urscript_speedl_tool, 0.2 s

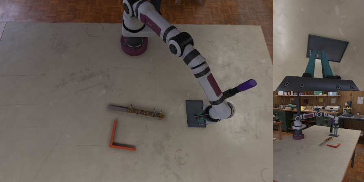R 338 750 90, 8 100 0, -7 0 100, 16. Camera 781, 1 95 30, 100 -1 0

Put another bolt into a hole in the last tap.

speedl(in_tool([-0.003, -0.001, 0.011, -0.01, -0.05, -0.01]), a=5)
rq_move(204)
